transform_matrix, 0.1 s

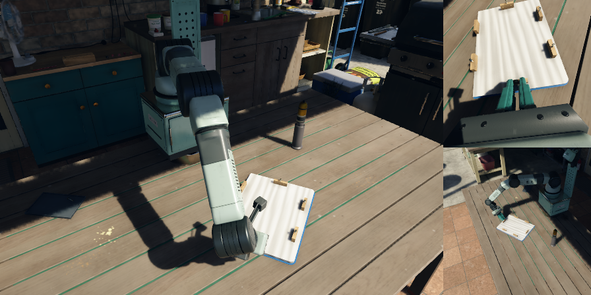R 519 -93 39, -35 56 -75, 84 54 1, 13. Camera 930 -479 697, -69 47 -55, 56 83 1
matrix: -0.408 0.844 -0.347 0.519 0.633 0.536 0.559 -0.093 0.658 0.009 -0.753 0.039; gripper: 0.013

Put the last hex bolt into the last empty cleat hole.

matrix: -0.453 0.824 -0.339 0.513 0.621 0.565 0.543 -0.107 0.639 0.036 -0.768 0.055; gripper: 0.008
